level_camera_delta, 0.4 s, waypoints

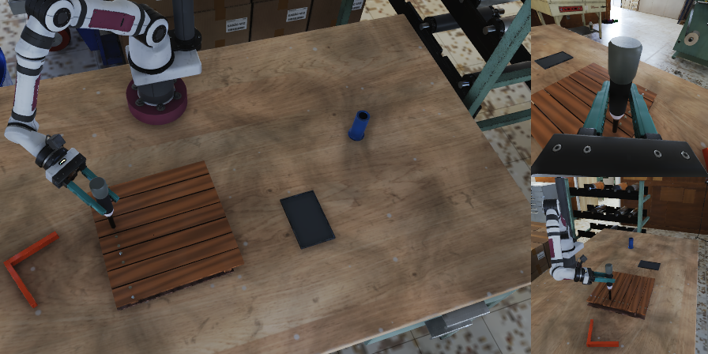R -262 1036 554, 78 31 -54, -57 0 -82, 29. Camera 1210, 7 85 52, 100 -8 0

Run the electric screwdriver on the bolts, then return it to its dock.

R501504501500492500472
